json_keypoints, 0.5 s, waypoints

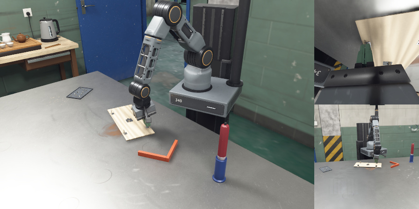R 377 -122 796, -21 3 -98, 78 -59 -19, 0. Base. Camera 1324 462 1477, -77 -43 -47, -48 88 -2
{"arm": {"points": [401.8, -126.0, 912.9, 369.0, -116.1, 797.4, 384.6, -128.0, 793.7]}, "base": [0.0, 0.0, 0.000]}

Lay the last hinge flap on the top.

{"arm": {"points": [406.6, -124.1, 910.8, 373.5, -114.1, 795.5, 389.1, -126.0, 791.7]}}
